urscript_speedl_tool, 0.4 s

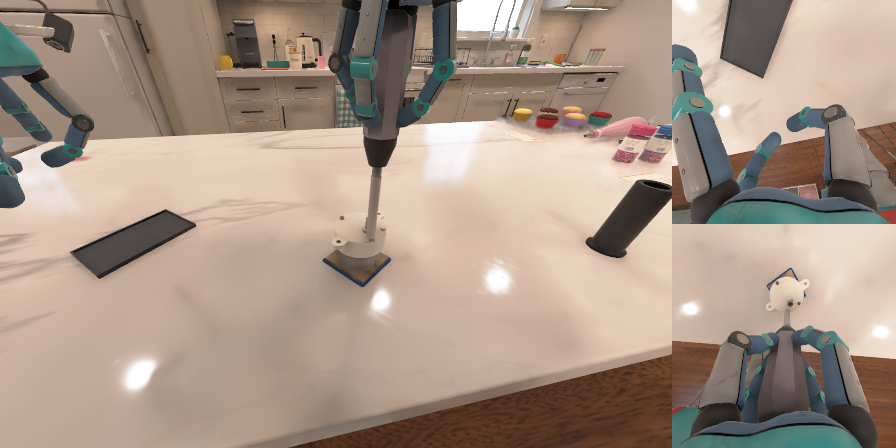R 41 43 241, -4 100 0, 87 3 -50, 25, tips 0 -17 122, 20 0 122, 0 21 122, -18 0 122. L -282 89 218, -1 100 0, 77 1 64, 13, tips 0 13 111, 96 0 109, 0 -14 111, -96 0 109. Base. Head -5 35. Camera 258, 0 57 82, 100 0 0

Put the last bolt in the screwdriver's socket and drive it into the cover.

speedl(in_tool([0.000, 0.001, 0.011, 0.00, 0.00, 0.00]), a=5) # right
rq_move(235) # right
set_thumb([0.000, 0.000, 0.000]) # right
set_index([0.000, 0.000, 0.002]) # right
set_middle([0.000, 0.000, 0.000]) # right
set_ring([0.000, 0.000, 0.000]) # right
speedl(in_tool([0.000, 0.000, 0.000, 0.00, 0.00, 0.00]), a=5) # left
rq_move(228) # left
set_thumb([0.000, 0.000, 0.000]) # left
set_index([0.000, 0.000, 0.000]) # left
set_middle([0.000, 0.000, 0.000]) # left
set_ring([0.000, 0.000, 0.000]) # left
set_base([0.000, 0.000, 0.000])
set_head([0.00, 0.00])
